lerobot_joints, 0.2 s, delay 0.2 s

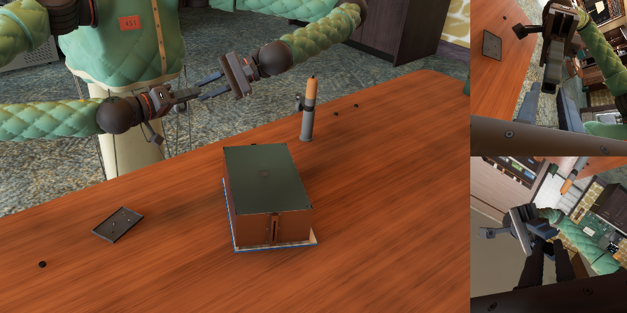R joints 64 62 -75 128 -16 26 46, 594 -65 303, 0 100 1, -72 1 -70, 16. L joints 82 46 -86 119 142 -44 -16, 592 -42 301, -35 -87 -35, -70 0 71, 24. Torso joints 637. Camera 1476 -539 791, -68 46 -57, 56 83 0
{"right_j1.pos": 64.0, "right_j2.pos": 62.2, "right_j3.pos": -75.2, "right_j4.pos": 127.7, "right_j5.pos": -15.6, "right_j6.pos": 26.1, "right_j7.pos": 45.9, "right_grip.pos": 14, "left_j1.pos": 81.9, "left_j2.pos": 45.8, "left_j3.pos": -85.9, "left_j4.pos": 118.6, "left_j5.pos": 142.2, "left_j6.pos": -44.1, "left_j7.pos": -16.2, "left_grip.pos": 22, "t1.pos": 637.4}

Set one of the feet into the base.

{"right_j1.pos": 64.0, "right_j2.pos": 62.2, "right_j3.pos": -75.2, "right_j4.pos": 127.7, "right_j5.pos": -15.6, "right_j6.pos": 26.1, "right_j7.pos": 45.9, "right_grip.pos": 12, "left_j1.pos": 81.9, "left_j2.pos": 45.9, "left_j3.pos": -85.8, "left_j4.pos": 118.6, "left_j5.pos": 142.2, "left_j6.pos": -44.3, "left_j7.pos": -16.1, "left_grip.pos": 17, "t1.pos": 637.4}
